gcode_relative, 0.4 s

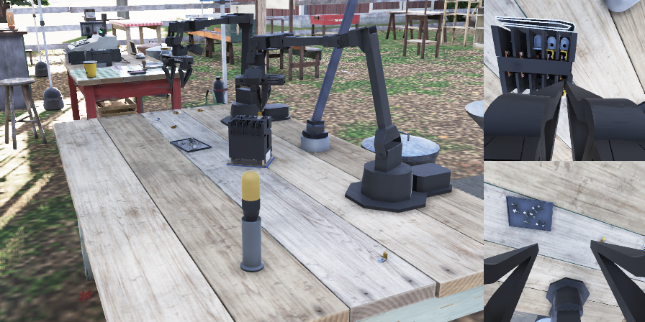R 387 -350 211, 4 0 -100, 35 -94 1, 66. L 241 76 184, -7 -5 -100, -78 63 2, 2. Camera 897 1484 525, -36 -88 -31, -92 39 -2

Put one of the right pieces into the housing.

T2 G91 G1 X-1.1 Y-0.4 Z-13.4 A-0.4 B0.2 C0.3 S0.0
